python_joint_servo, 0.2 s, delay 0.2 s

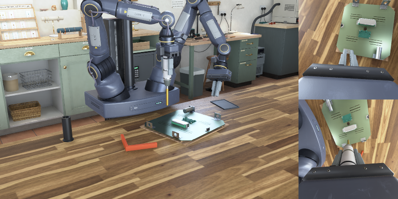R joints -13 25 33 98 -27 78 -35, 373 -22 282, 0 1 -100, 100 0 0, 35. L joints 5 15 -18 121 29 36 59, 405 239 140, 26 -44 -86, -94 -31 -13, 9. Torso joints 481. Base. Camera 1546 -836 614, -81 50 -31, 53 85 -2
right.servo_j([-0.225, 0.436, 0.585, 1.707, -0.479, 1.354, -0.603])
right.gripper.move(0.035)
left.servo_j([0.084, 0.270, -0.314, 2.109, 0.511, 0.630, 1.035])
left.gripper.move(0.009)
torso.move(0.481)
base.move(0.000, 0.000, 0.000)

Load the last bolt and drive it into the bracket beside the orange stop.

right.servo_j([-0.104, 0.320, 0.564, 1.940, -0.467, 1.196, -0.674])
right.gripper.move(0.000)
left.servo_j([-0.143, 0.268, -0.444, 1.997, 0.066, 0.757, 1.363])
left.gripper.move(0.010)
